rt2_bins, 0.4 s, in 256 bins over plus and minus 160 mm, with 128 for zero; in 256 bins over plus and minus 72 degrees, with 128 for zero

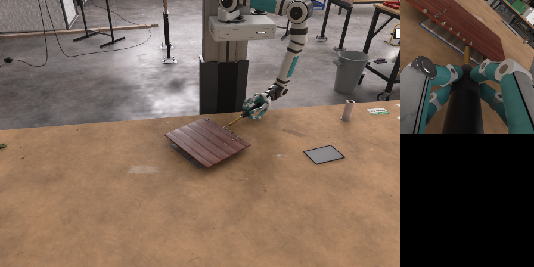R 408 29 62, 54 -82 -20, -83 -47 -31, 26, tips 0 -22 145, 19 -6 144, 12 16 145, -12 18 145, -22 -7 145. Base. Camera 1743 -397 864, -82 11 -56, 14 99 0

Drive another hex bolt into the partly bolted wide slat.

0 131 123 126 126 127 125 237 128 128 128 128 128 128 128 128 128 128 128 128 128 128 128 128 128 128
